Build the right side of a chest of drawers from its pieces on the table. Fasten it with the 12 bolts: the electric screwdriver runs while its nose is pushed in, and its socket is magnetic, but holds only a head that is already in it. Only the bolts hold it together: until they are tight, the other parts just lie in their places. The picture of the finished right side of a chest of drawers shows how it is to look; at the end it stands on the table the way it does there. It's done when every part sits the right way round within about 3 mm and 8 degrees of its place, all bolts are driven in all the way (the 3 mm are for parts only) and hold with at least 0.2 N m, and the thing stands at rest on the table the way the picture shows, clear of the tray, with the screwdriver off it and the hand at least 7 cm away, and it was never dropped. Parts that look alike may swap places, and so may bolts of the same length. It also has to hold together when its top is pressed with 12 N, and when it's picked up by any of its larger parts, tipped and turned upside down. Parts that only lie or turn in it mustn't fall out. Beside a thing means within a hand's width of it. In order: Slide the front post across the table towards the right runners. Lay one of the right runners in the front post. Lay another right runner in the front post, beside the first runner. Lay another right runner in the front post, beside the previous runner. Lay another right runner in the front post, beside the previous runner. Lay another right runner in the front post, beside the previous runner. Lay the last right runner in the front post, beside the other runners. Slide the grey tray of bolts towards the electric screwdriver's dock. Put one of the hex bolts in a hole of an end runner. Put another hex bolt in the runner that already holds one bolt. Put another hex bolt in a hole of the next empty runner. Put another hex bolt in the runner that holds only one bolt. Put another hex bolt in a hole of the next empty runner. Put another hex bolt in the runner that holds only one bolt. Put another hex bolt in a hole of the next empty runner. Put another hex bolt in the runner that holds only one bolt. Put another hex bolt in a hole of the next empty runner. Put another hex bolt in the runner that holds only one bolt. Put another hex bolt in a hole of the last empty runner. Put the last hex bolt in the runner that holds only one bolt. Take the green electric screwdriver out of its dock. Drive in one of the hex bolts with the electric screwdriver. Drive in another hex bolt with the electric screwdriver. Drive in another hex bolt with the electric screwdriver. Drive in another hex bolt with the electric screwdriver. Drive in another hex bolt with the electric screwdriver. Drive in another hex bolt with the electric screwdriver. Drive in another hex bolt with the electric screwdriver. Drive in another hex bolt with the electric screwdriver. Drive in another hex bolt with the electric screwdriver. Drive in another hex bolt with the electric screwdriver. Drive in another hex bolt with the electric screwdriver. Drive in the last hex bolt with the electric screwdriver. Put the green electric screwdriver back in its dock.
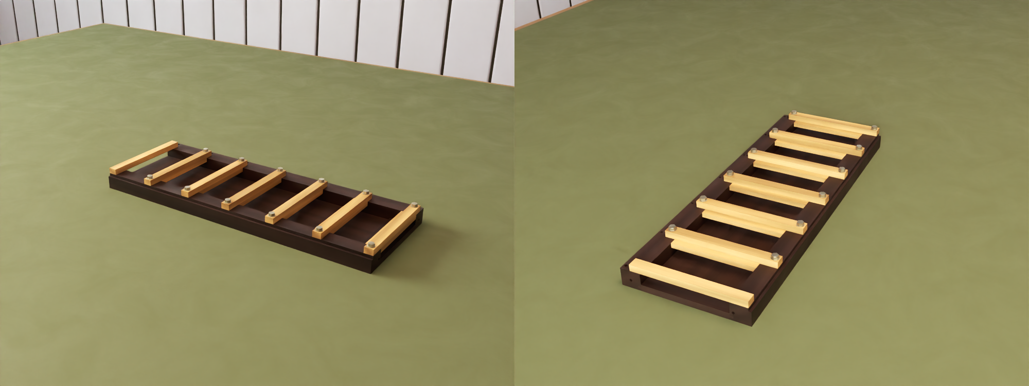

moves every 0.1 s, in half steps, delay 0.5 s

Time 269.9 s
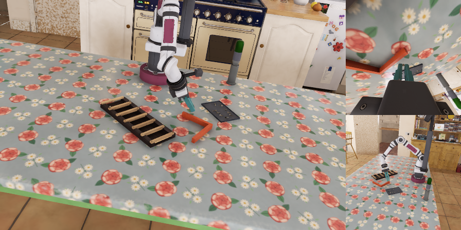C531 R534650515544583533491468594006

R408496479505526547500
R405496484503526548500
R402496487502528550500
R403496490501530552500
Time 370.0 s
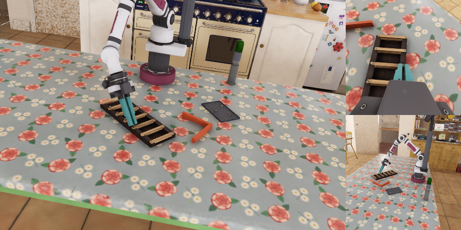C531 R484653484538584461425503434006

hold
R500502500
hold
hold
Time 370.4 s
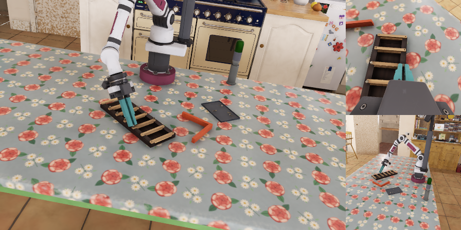C531 R484654484538584461425503434006

hold
hold
R499502502499500502506
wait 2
R500500500
hold
R500494500
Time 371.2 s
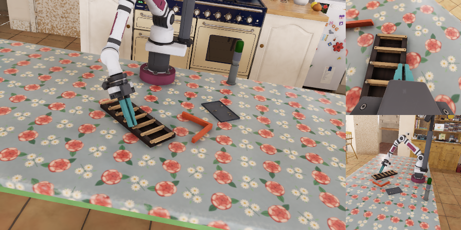C531 R484654484538583460425503434006

R500488500
R500476500
R503464502501498498500
R520464509507494497500
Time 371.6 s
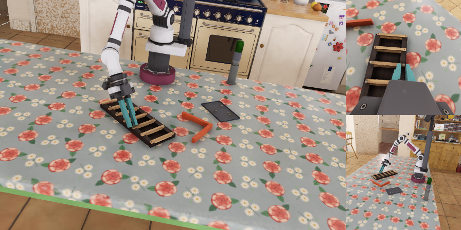C531 R484654484538584460425503434012

R539474517514488497500
R561490527521478497500
R580502535526472498500
R588508541529470503500
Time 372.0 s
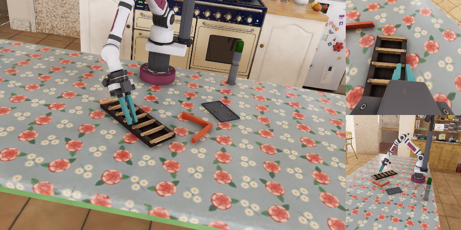C531 R485649484538584460425503434012

R588508545530468509500
R587508547530466513500
R586508544529464517500
R585508546529462525500
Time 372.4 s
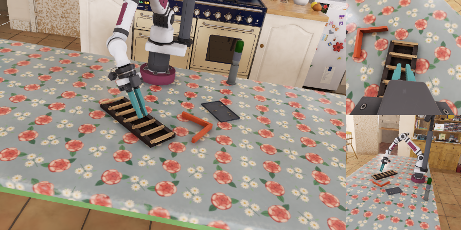C531 R497646490543587478435514425012

R586508548525462531500
R584508550519462537500
R585506553515460539500
R583506552510460543500
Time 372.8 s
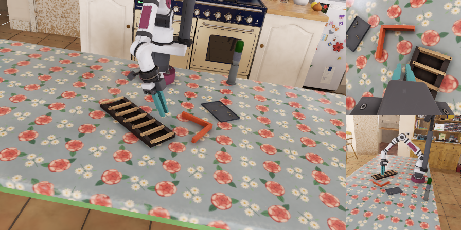C531 R516648500535593509453525415012

R581508552502460547500
R575508553495462547500
R571506553487462547500
R568506553481460545500
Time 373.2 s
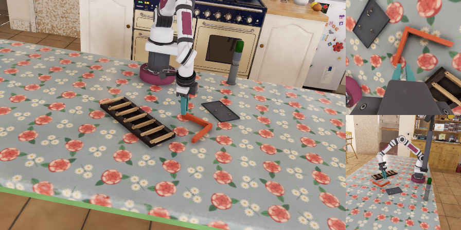C531 R535649511502596529472528408012

R564508551478462543500
R553514543478468533500
R539518531483476522500
R522518517489488512500
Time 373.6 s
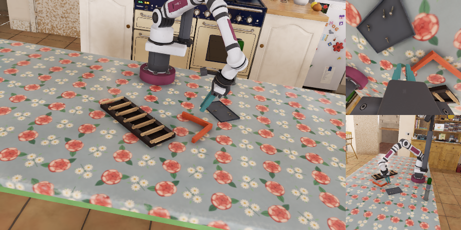C531 R552651522459589519492517402012

R507516507
R500508500500498500500
R498502499
R500500500
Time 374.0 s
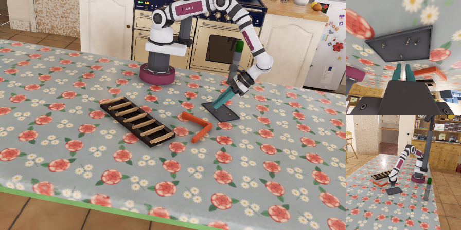C531 R564653532435576492514501401012

hold
hold
hold
hold
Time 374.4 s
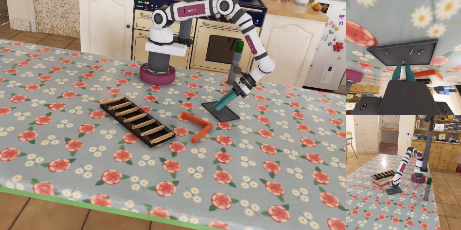C531 R565655533434574489516500401012

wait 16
R500506500500502500500
R499510502
R499512502
R500512500
R500508500
R500504500501500498497
R500502500501500498497
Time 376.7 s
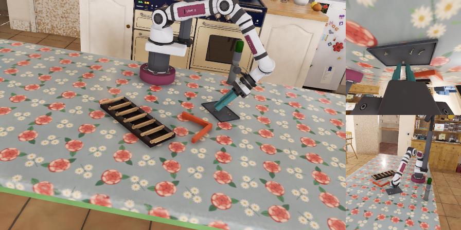C531 R565656533434574490515500401012

R500502500500500500497
R499502502500500500497
hold
hold
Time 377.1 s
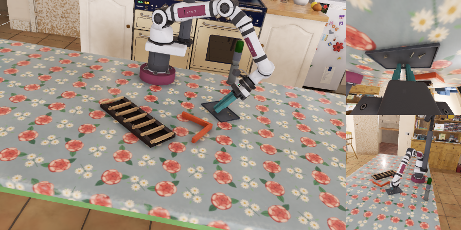C531 R564658533434574490515500401012

hold
hold
hold
hold
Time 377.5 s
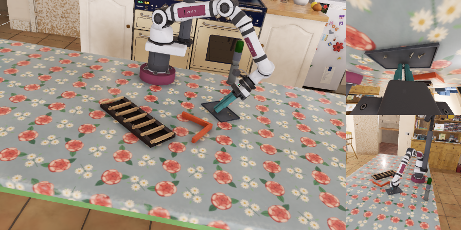C531 R565658533434575490515500401006

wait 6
R499500502
R499492502500502500500
R497482498497506501500
R491472492491514499500
R485472483481526499500
R476482474471542500500
R468490469464552500500
R466494468460556499500
R466494468460556499500
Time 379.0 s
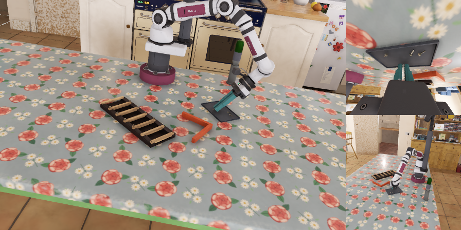C531 R564655532434575491512498401006

R464494468458556501500
R464494468458556501500
R464496468458556501500
R464498468457556502500
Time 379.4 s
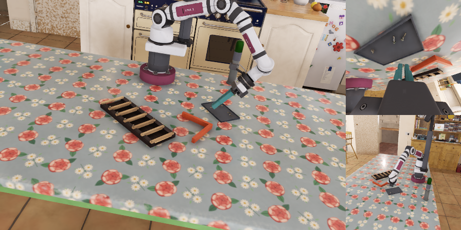C531 R558651526433574496478475406006

R462496467459556504500
R461494469459556504500
R461494469458556505500
R462494467458556505500
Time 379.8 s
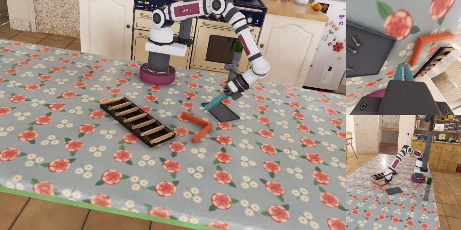C531 R550650519433574502442450436006

R462496467458556505500
R462498467457556507500
R461496469458554508500
R458494469458554508500
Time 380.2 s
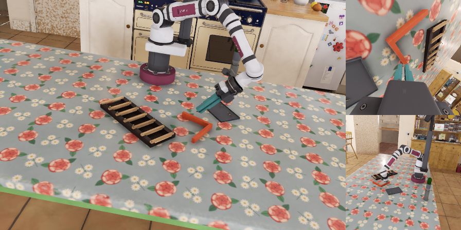C531 R541649512434574508425435484006

R460494470458554508500
R461496471458556508500
R461496471458556508500
R460496470457554510500
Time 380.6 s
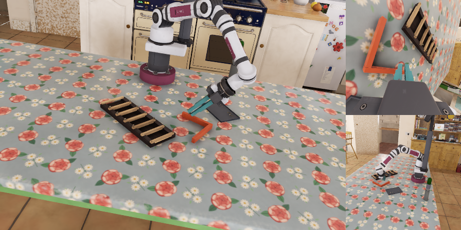C531 R533648505435575512433436537006

R458496469457554510500
R460496470457554510500
R462498474462552510500
R466502479467544509500
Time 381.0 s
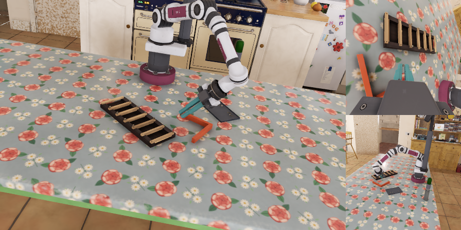C531 R524647499437576516462452579006

R476510486477530506500
R488516492485516504500
R495514497493506503500
R498510499
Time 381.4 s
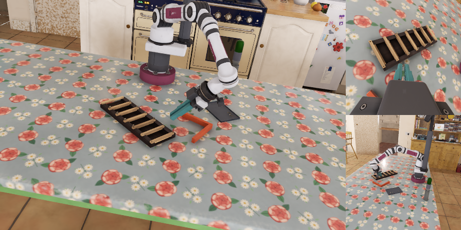C531 R515646492439577518503480598006

hold
hold
hold
hold
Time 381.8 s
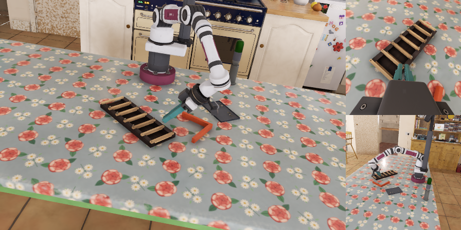C531 R510649490440577519524495597006

hold
hold
hold
hold
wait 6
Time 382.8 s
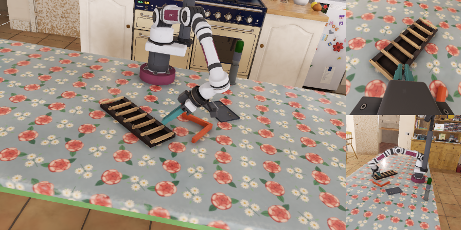C531 R510650489439577519524495597006

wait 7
R502502501
R502506501
R502508501
R502508501
R501508503
R499506502
R500506500
hold
R500502500
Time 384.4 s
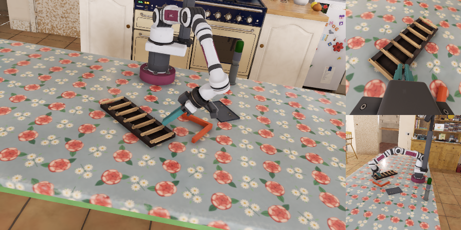C531 R511651490439577519524495597006

hold
hold
hold
hold
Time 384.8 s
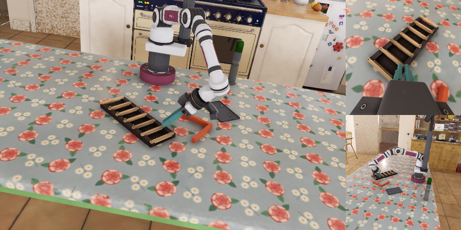C531 R511652490439577519524495597006

hold
R500502500
R500504500
R499506497
R499506497
R500504500
hold
R500504500
hold
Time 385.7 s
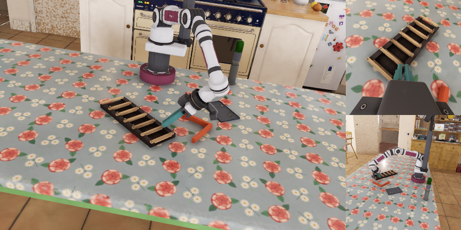C531 R511653490439577519524495597006

hold
hold
hold
hold
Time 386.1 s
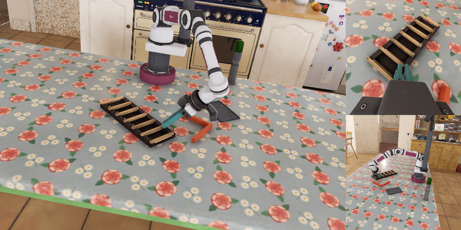C531 R511653490439577518524495597006

hold
R497502501
hold
hold
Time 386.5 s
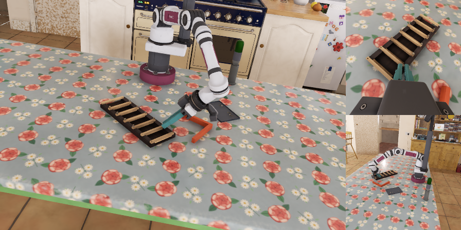C531 R511654490439577519524495597006

hold
hold
hold
hold
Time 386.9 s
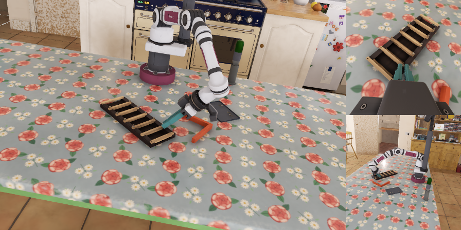C531 R511653490439577518524495597006

hold
hold
hold
hold
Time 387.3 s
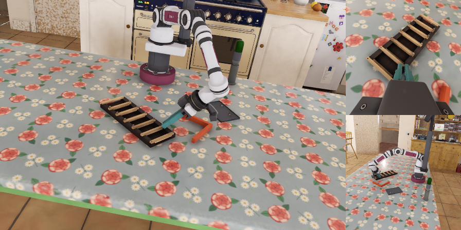C531 R511653490440578518524495597006

hold
hold
hold
hold
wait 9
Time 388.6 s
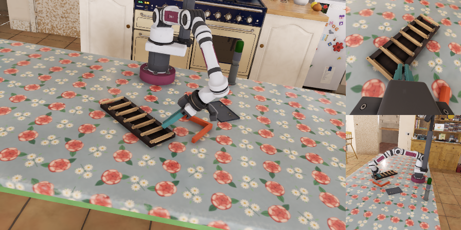C531 R511653490440578518524495597006

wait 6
R497502501500500500506
hold
hold
R499500502
R500496500
R498490499
R500480500
